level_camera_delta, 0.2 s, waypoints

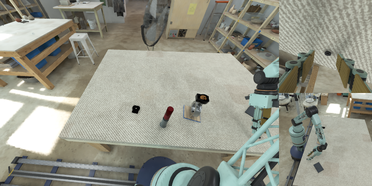R 779 637 221, 7 76 -65, 97 10 21, 58. Base. Head 12 50. Camera 686, 0 77 64, 100 0 0

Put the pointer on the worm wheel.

R503495495515511505499 B500500500
